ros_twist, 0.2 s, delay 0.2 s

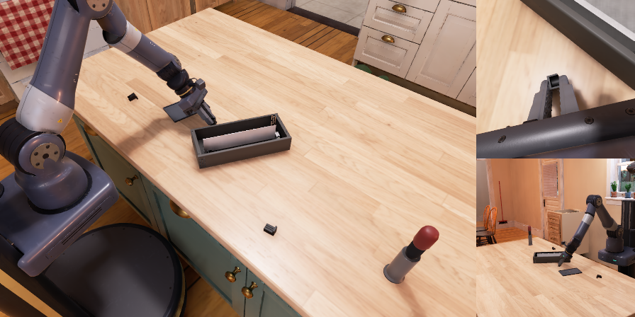R 538 -158 28, 15 -56 -81, -96 -27 0, 13. Base. Camera -132 -682 748, 58 35 -74, 53 -85 0

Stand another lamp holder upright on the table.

twist: {linear: {x: -0.001, y: 0.001, z: -0.013}, angular: {x: 0.00, y: 0.00, z: 0.00}}
gripper: {position: 0.011}
cmd_vel: {linear: {x: 0.000, y: 0.000}, angular: {z: 0.00}}
